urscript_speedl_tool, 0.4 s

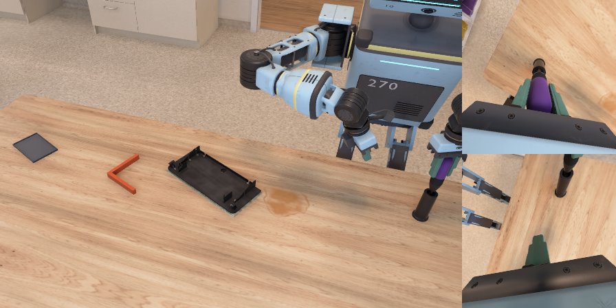R 409 759 893, 42 90 10, 22 0 -98, 0. L 600 757 825, 1 100 0, -99 1 -12, 34. Base. Camera 942, 1 65 76, 100 -1 0

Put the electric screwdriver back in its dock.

speedl(in_tool([0.000, 0.000, 0.000, 0.00, 0.00, 0.00]), a=5) # right
rq_move(251) # right
speedl(in_tool([-0.001, 0.001, 0.041, 0.00, 0.00, 0.00]), a=5) # left
rq_move(196) # left
set_base([0.000, 0.000, 0.000])
